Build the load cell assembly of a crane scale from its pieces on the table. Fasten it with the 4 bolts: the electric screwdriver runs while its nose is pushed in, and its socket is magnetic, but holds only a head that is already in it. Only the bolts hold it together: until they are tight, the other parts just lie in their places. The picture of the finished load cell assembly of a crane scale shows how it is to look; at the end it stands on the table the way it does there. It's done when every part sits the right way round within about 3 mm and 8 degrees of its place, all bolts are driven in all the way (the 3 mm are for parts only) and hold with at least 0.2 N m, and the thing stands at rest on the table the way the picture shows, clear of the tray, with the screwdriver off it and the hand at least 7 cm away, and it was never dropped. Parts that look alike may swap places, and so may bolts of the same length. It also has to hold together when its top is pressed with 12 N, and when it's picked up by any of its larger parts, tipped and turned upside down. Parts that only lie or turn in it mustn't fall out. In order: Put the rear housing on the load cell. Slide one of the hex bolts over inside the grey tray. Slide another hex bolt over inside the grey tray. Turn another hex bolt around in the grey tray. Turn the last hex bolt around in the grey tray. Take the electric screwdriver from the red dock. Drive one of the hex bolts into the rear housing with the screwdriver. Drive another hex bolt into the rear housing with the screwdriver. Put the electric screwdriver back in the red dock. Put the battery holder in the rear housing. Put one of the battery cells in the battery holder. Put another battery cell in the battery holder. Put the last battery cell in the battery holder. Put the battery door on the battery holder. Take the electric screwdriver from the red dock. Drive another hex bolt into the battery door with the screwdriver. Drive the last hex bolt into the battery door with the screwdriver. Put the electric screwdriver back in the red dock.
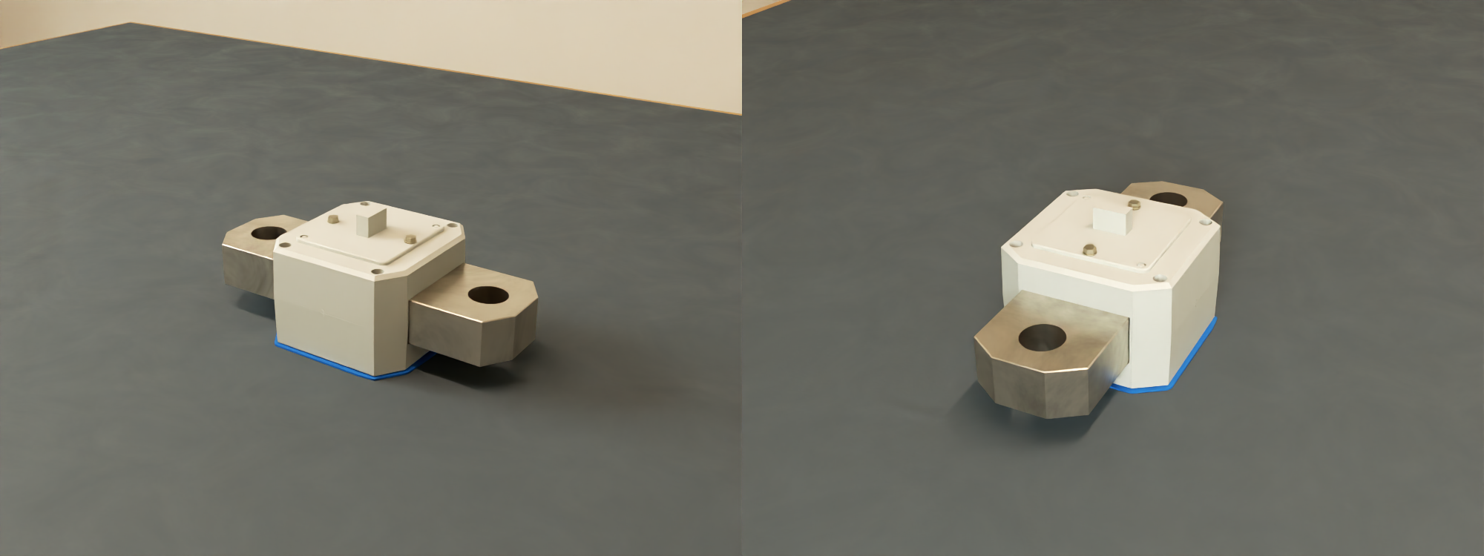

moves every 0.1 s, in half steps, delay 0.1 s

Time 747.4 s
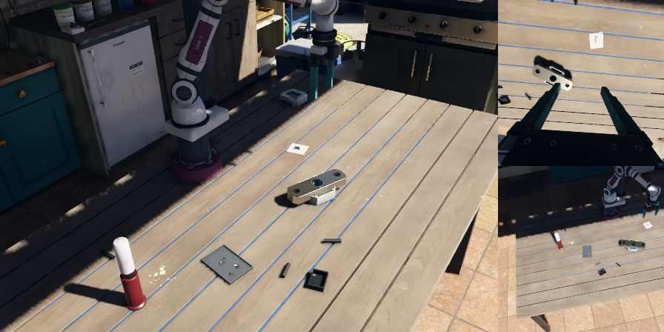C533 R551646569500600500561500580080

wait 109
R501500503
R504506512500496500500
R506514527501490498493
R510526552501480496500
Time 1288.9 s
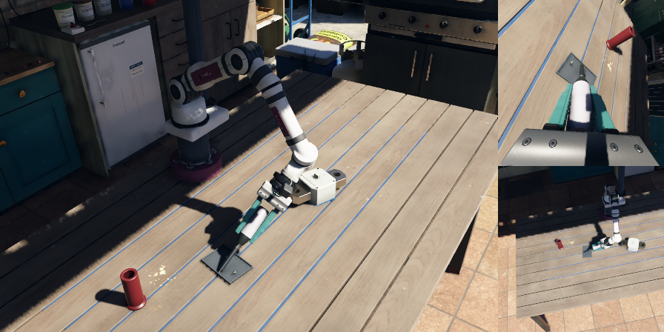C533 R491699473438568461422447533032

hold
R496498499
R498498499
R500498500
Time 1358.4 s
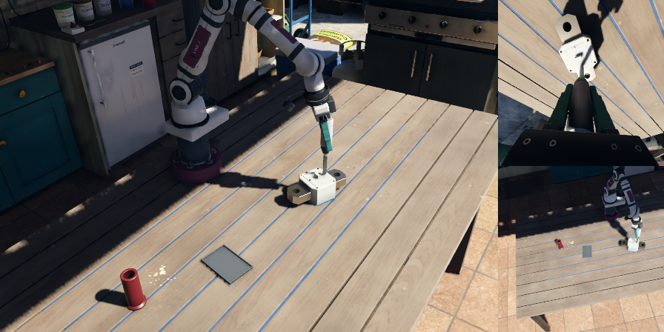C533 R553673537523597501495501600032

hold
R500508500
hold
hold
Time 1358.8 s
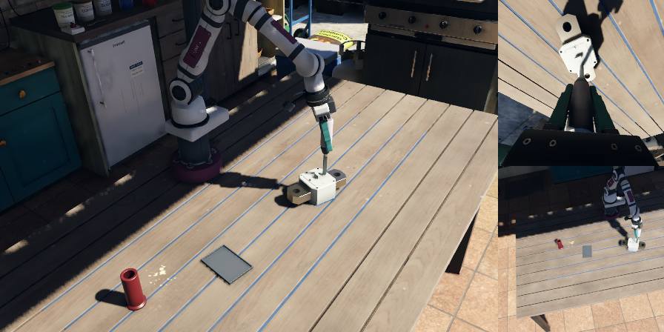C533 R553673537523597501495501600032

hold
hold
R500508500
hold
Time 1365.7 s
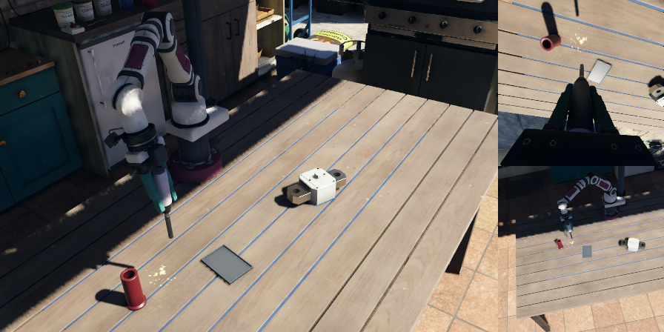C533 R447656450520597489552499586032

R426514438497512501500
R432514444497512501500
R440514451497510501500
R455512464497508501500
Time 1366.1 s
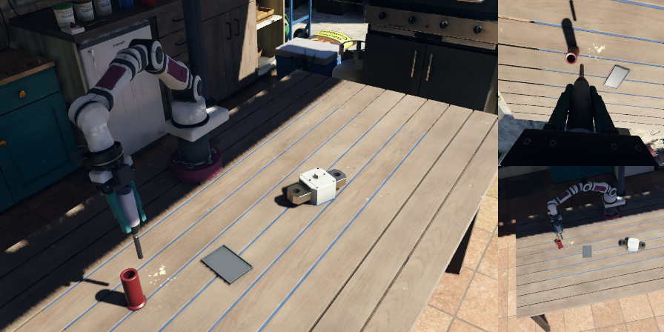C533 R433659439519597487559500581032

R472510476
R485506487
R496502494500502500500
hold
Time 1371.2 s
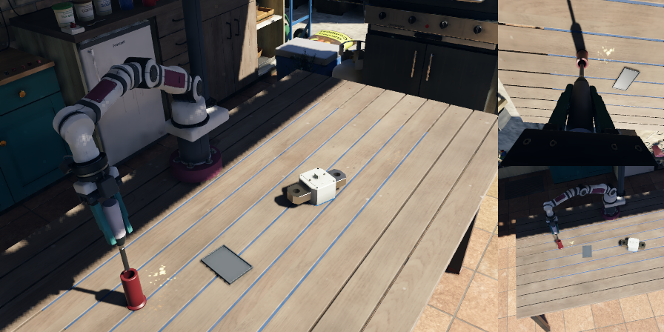C533 R429662435518597486561500579032

R497562501
R499572502
R502572501
R502564501
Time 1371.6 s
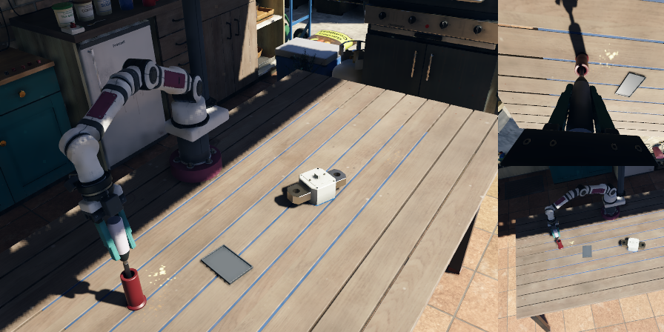C533 R429676435518597486561500579032

R500490500
hold
hold
hold
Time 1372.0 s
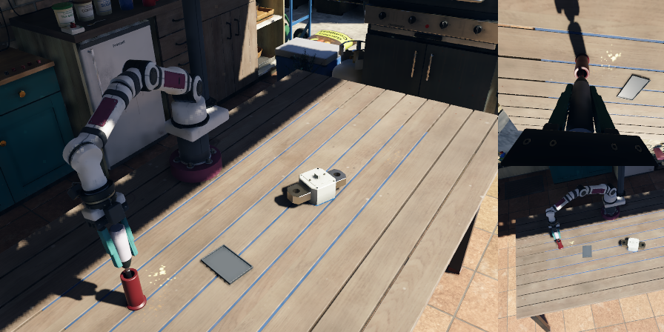C533 R429677435518597486561501579032

hold
R500496500
R499498502
R499510502
R500522500
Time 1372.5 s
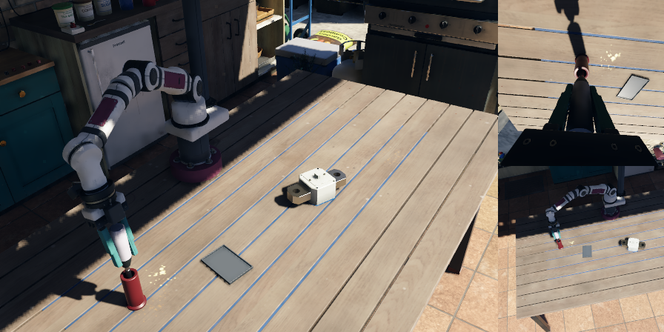C533 R429678435518597486561500579032

R502530501
R504532501
R502526501
R500518500
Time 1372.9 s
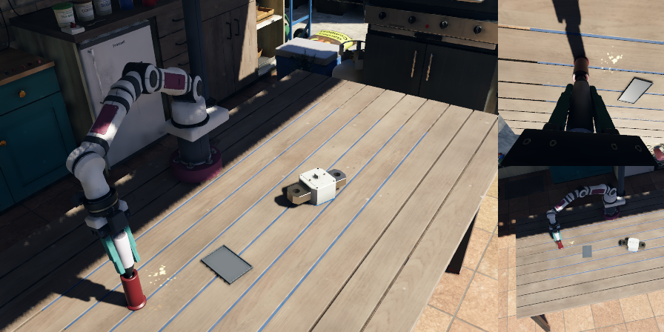C533 R430685435518597486561500579032

R500510500
hold
R501500503
hold
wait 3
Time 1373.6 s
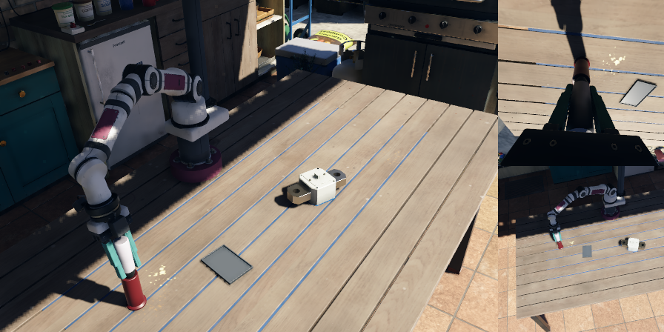C533 R429686435518597485561501579032

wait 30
R501502503
R499504502503498499500
hold
R499504504
hold
hold
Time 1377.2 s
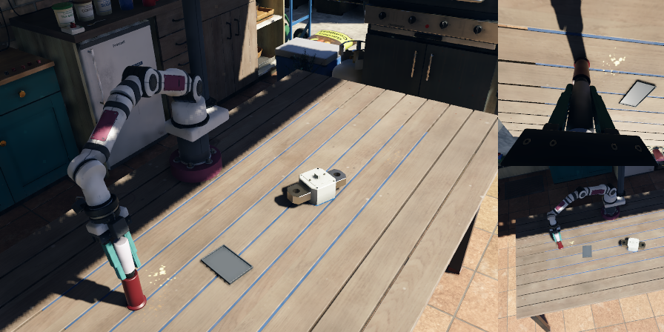C533 R429687435518597486560500580032

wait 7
R499504504502502501518
hold
hold
hold
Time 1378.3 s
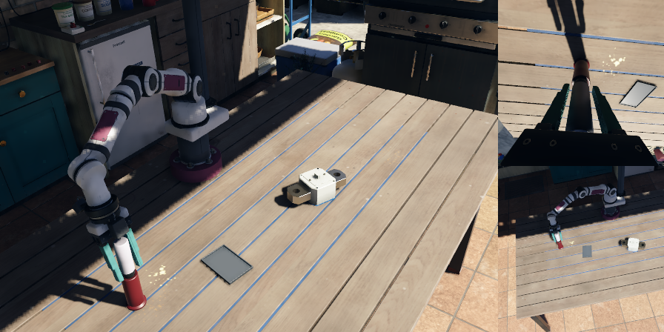C533 R429687436518597486561500579050

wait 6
R500498500
R497488503
R494474506
R491454510
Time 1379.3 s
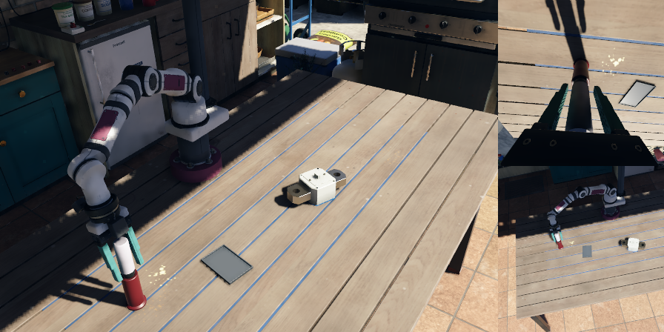C533 R429685436518597486561500579050

R488438511501500498506
R484430510
R482432509
R487440508
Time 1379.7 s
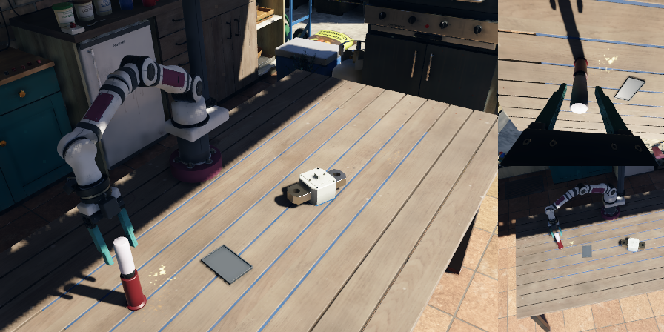C533 R426672438519597486561500579056

R492452506
R495470503
R498484499
hold
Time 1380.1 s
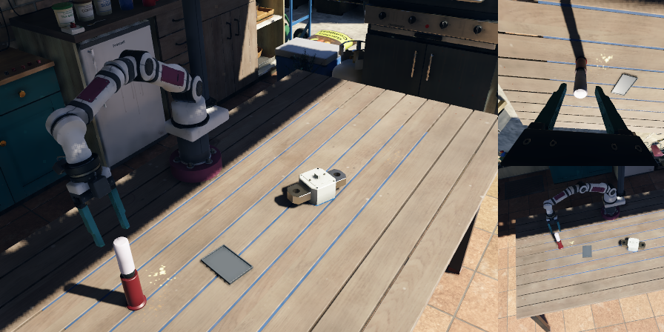C533 R424663439519597486561500579056

R500500500
hold
hold
hold
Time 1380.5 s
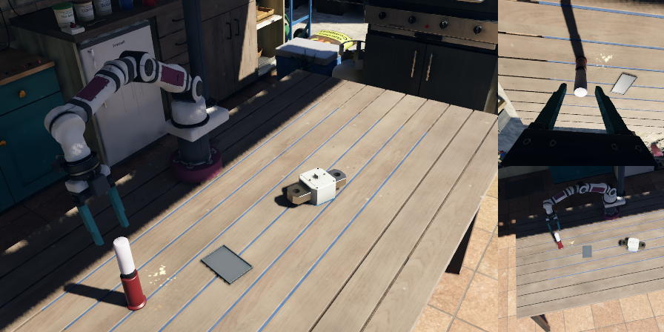C533 R424662439519597486561499579056

hold
hold
hold
hold
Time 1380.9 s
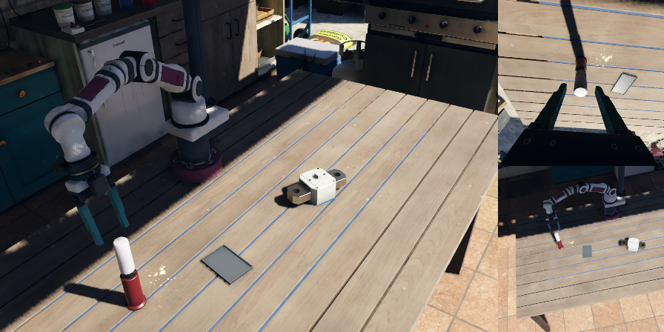C533 R424662439519597486561499579056

done
